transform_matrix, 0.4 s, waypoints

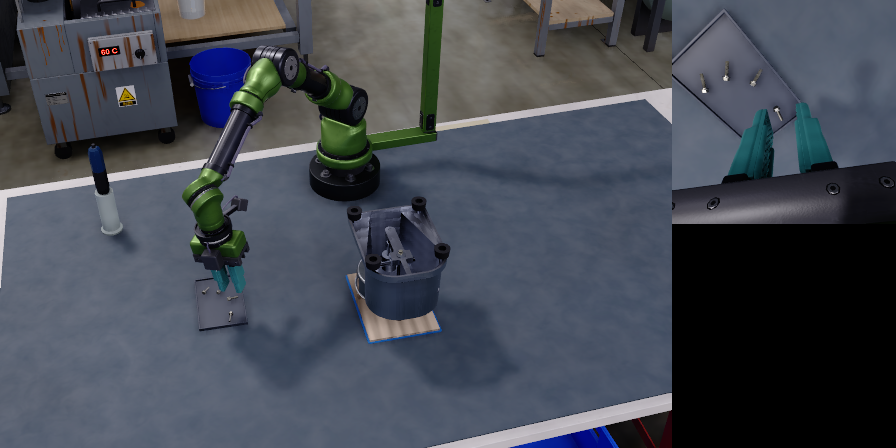R 382 -328 81, 0 15 -99, 52 85 13, 24. Camera 1641 -423 1209, -76 19 -62, 25 97 -2
matrix: -0.855 0.518 0.000 0.382 0.512 0.846 0.148 -0.328 0.076 0.127 -0.989 0.081; gripper: 0.024

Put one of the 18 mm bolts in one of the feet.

matrix: -0.919 0.395 0.000 0.378 0.395 0.919 0.007 -0.333 0.003 0.007 -1.000 0.040
